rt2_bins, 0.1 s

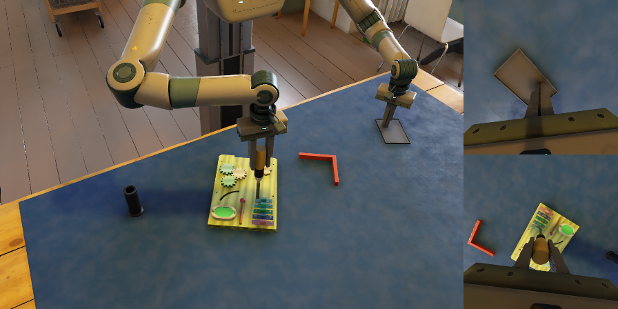R 556 -235 947, 2 0 -100, -20 -98 0, 34. L 461 418 776, -5 8 -100, -87 -49 0, 2. Base. Camera 1206 -673 1736, -64 34 -69, 47 88 0

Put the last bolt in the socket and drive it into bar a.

0 128 128 128 128 128 128 254 128 128 128 128 128 128 255 128 128 128
